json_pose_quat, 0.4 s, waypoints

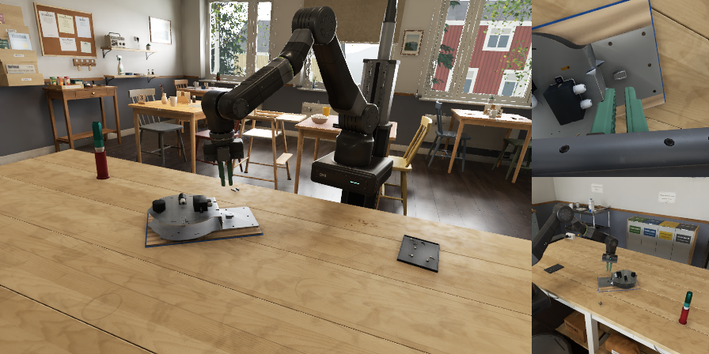R 622 -191 889, -9 7 -99, -64 76 11, 10. Base. Camera 1309 374 1227, -80 -50 -34, -55 84 5
{"arm": {"position": [0.622, -0.191, 0.889], "rotation": [0.028, 0.342, -0.938, -0.047], "gripper": 0.010}, "base": [0.000, 0.000, 0.000]}

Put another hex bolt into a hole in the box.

{"arm": {"position": [0.589, -0.105, 0.889], "rotation": [0.123, 0.277, -0.952, -0.049]}, "base": [0.000, 0.001, 0.000]}
